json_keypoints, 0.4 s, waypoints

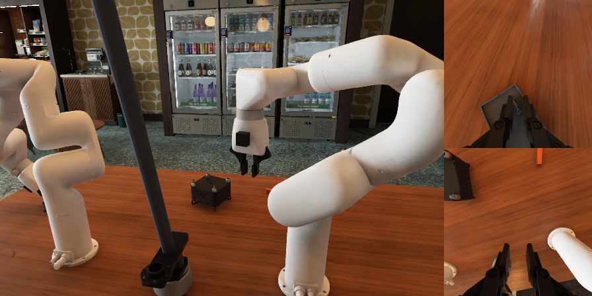R 237 -169 239, 0 0 -100, -31 -95 0, 26. L 310 583 42, 16 -69 -71, -97 -23 0, 15. Camera -569 -264 582, 92 20 -33, 21 -98 -2
{"right": {"points": [237.0, -168.2, 359.2, 244.4, -146.7, 239.2, 229.9, -190.8, 239.3]}, "left": {"points": [290.3, 666.1, 127.1, 292.7, 579.3, 42.4, 326.7, 587.4, 42.4]}}

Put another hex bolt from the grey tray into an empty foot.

{"right": {"points": [237.0, -168.2, 359.3, 244.4, -146.7, 239.2, 229.9, -190.8, 239.4]}, "left": {"points": [291.7, 667.8, 121.6, 294.9, 581.1, 36.9, 328.8, 589.4, 36.9]}}
